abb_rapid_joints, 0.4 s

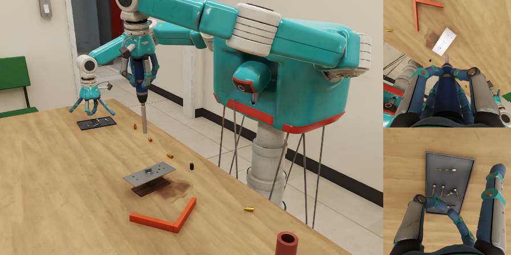R joints 54 80 -72 71 97 -68 -46, 454 -582 807, -1 0 -100, 67 74 0, 7, tips 0 -10 111, 92 0 112, 0 10 111, -96 0 109. L joints 105 21 -67 61 -74 98 65, 485 -20 1080, -7 -11 -99, 100 -1 -7, 24, tips 0 17 122, 18 0 122, 0 -20 122, -19 0 122. Torso joints 413. Base. Camera 860 783 1315, -51 -77 -38, -83 55 1
T_ROB_R: MoveAbsJ [53.9,80.1,-71.6,71.1,97.5,-68.3,-46.4], vmax, fine, tool0;
T_ROB_R: g_MoveTo 7.0;
T_ROB_R: Set_thumb [0.0,-10.4,111.1];
T_ROB_R: Set_index [92.3,0.0,111.9];
T_ROB_R: Set_middle [0.0,10.0,110.8];
T_ROB_R: Set_ring [-95.7,0.0,109.1];
T_ROB_L: MoveAbsJ [105.1,21.0,-67.5,61.4,-74.3,97.7,64.8], vmax, fine, tool0;
T_ROB_L: g_MoveTo 23.5;
T_ROB_L: Set_thumb [0.0,17.3,121.5];
T_ROB_L: Set_index [18.4,0.0,121.8];
T_ROB_L: Set_middle [0.0,-19.6,122.0];
T_ROB_L: Set_ring [-18.9,0.0,121.9];
Set_torso [413.4];
Set_base [0.0,0.0,0.0];

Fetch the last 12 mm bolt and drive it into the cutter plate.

T_ROB_R: MoveAbsJ [54.3,79.1,-71.3,68.4,97.8,-69.2,-42.3], vmax, fine, tool0;
T_ROB_R: g_MoveTo 7.7;
T_ROB_R: Set_thumb [0.0,-10.4,111.0];
T_ROB_R: Set_index [96.2,0.0,108.0];
T_ROB_R: Set_middle [0.0,10.3,110.8];
T_ROB_R: Set_ring [-96.1,0.0,108.4];
T_ROB_L: MoveAbsJ [101.7,20.1,-63.7,57.0,-70.2,95.2,61.6], vmax, fine, tool0;
T_ROB_L: g_MoveTo 9.0;
T_ROB_L: Set_thumb [0.0,-10.6,100.6];
T_ROB_L: Set_index [-19.6,2.0,89.8];
T_ROB_L: Set_middle [-1.0,19.4,90.0];
T_ROB_L: Set_ring [20.1,2.0,89.0];
Set_base [0.2,0.0,0.0];
